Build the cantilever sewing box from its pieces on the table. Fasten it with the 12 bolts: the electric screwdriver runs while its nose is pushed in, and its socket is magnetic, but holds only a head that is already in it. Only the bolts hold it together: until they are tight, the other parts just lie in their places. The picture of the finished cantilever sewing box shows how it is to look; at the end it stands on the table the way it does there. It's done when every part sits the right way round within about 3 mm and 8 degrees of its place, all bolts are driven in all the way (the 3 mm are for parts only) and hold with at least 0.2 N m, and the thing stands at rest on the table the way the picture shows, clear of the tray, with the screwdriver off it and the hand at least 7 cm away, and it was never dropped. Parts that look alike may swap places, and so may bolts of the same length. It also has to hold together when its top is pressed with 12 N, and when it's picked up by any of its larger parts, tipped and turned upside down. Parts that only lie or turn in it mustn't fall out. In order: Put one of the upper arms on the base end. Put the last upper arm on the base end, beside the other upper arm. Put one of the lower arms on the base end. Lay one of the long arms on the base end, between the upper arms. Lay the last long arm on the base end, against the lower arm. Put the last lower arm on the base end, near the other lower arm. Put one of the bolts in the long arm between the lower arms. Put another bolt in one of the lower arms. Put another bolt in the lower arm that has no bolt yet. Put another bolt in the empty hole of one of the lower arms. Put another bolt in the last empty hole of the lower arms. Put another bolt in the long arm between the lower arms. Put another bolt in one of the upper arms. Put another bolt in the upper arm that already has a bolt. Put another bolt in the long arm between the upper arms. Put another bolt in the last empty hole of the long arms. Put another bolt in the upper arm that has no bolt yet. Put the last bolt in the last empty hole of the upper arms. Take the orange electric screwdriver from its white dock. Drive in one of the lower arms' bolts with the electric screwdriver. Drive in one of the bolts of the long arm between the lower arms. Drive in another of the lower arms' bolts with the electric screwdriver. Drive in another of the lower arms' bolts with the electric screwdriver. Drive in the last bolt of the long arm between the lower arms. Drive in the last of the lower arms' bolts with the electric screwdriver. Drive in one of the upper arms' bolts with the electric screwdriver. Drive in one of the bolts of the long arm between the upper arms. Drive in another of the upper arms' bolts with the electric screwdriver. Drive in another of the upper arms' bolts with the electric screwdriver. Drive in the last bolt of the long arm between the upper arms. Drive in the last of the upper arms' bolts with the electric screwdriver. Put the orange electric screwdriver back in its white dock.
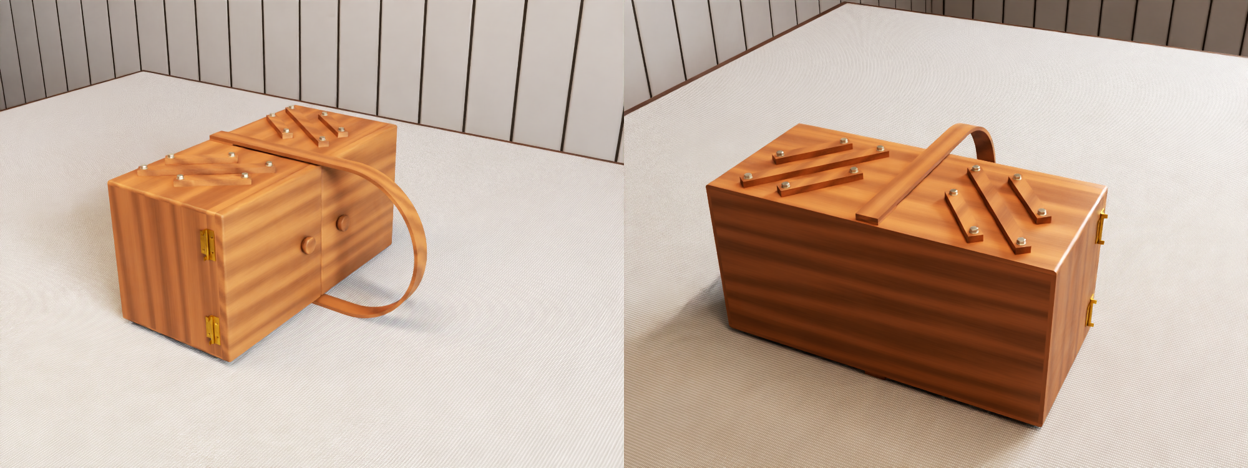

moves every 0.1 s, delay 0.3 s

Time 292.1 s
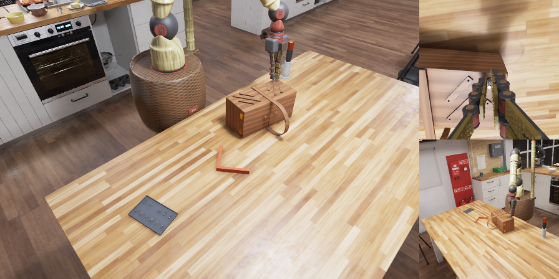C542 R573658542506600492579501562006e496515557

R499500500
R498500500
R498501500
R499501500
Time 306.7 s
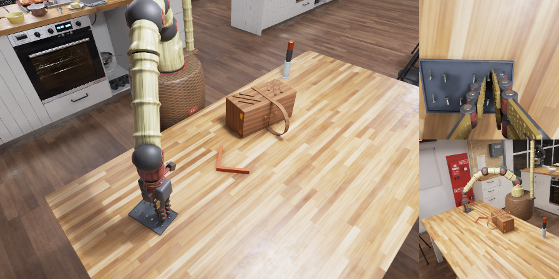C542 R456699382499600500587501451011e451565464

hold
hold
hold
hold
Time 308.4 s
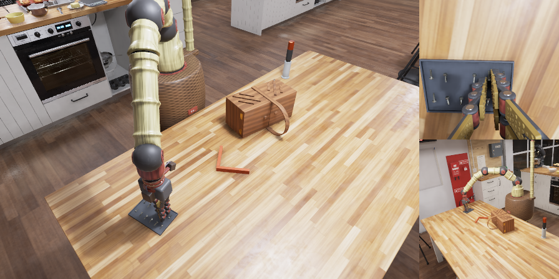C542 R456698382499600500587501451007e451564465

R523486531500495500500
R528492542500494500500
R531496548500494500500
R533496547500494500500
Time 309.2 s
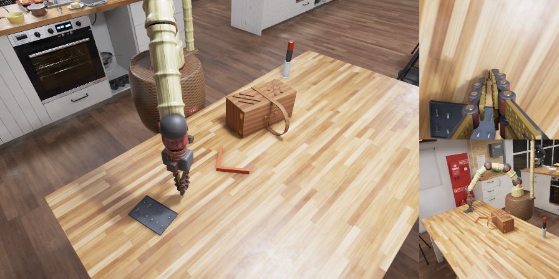C542 R475691408499600499593501463007e462545480

R534494546501493499500
R534495547501494499500
R535495547501494500500
R536495545501493500500
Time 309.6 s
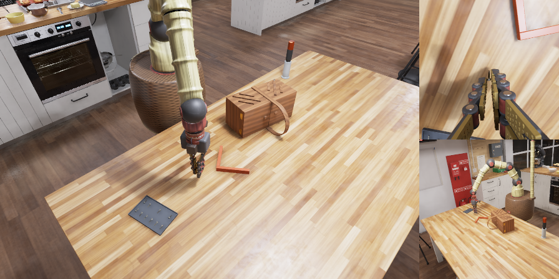C542 R486690425499600499596501471007e467539487

R534497542500494500500
R527502538500495499500
R518507530501496499500
R510511521
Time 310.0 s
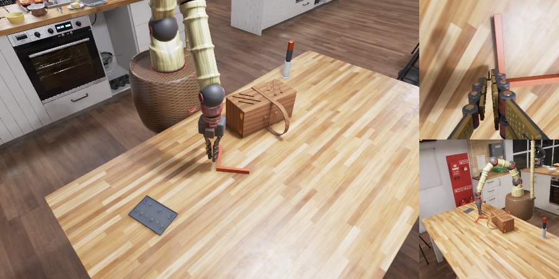C542 R502688445498600499598501481007e477533499

R505511511501499499500
R501509504
R500506501
hold
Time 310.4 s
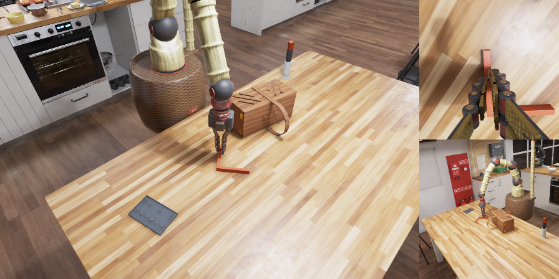C542 R507692454499600499599501484007e481533502

R499501501
hold
hold
hold
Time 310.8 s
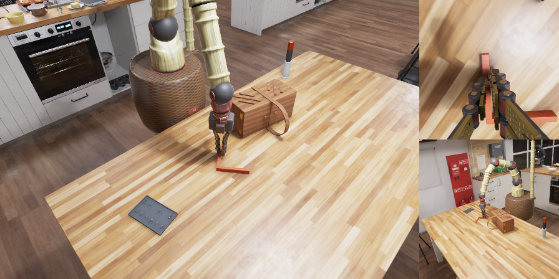C542 R508694455499600500599501484007e482535500

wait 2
R500498501500500500504
hold
R499498501501499500500
R499498501503499500500
R499498502508500499500
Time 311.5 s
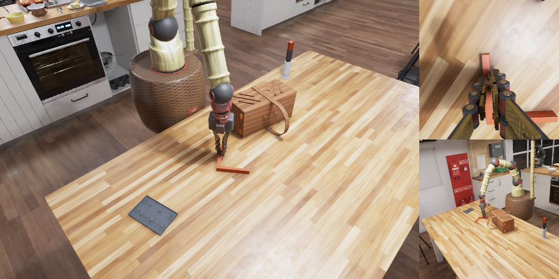C542 R508695455499600500599501484007e482535500

R499497502513500498500
R499497502517500497500
R500497502519500497500
R500498503520500497500
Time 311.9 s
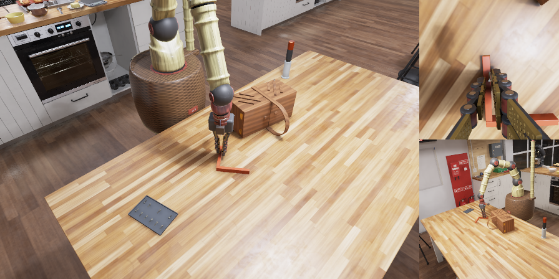C542 R508694455500600507599501485011e481536499

R500498502520500497500
R500499502519500496500
R499499501519501496500
R499499500519500497500
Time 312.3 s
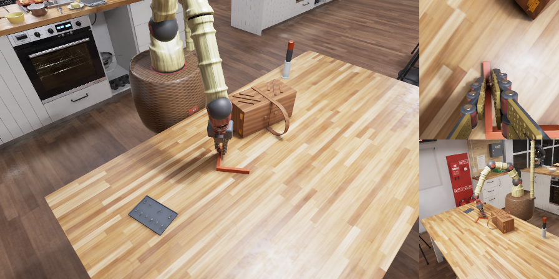C542 R508694456504593536599501486011e480545487

R498500499520500497500
R499501498520500497500
R499501498520500497500
R500500499519500498500
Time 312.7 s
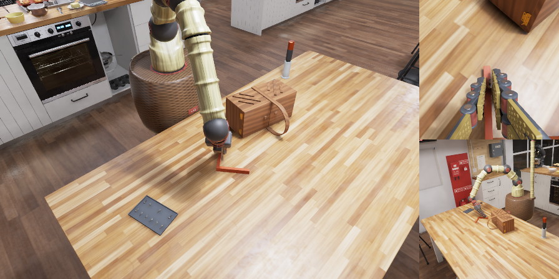C542 R508694455507582556599501486011e479553479

R500500500519500498500
R500501500519501497500
R499502500520501497500
R499502500519500497500
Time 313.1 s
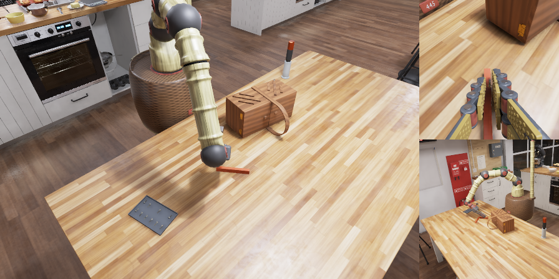C542 R508694454510564576599501486011e478570468

R499502500518500497500
R500501500515500498500
R499501501511500499500
R499499501506500499500
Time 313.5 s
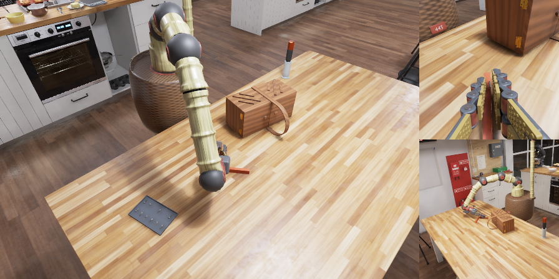C542 R507695452512541590599501486011e477589461

hold
R500498502
hold
hold
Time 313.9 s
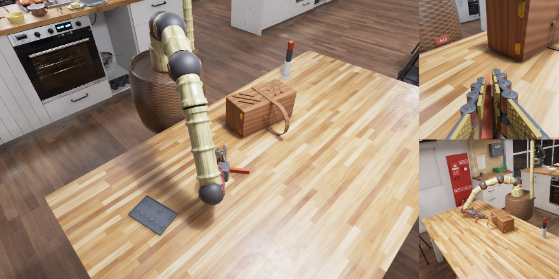C542 R507696452513528595599501486011e477603458

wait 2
R500499502
hold
R501500503
hold
R500500502500500501490
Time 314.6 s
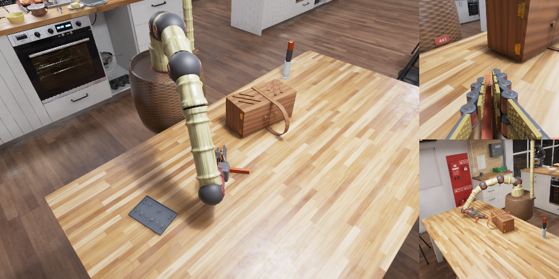C542 R507696452513528595599501486011e477603458

R500498502500500500500
hold
hold
hold
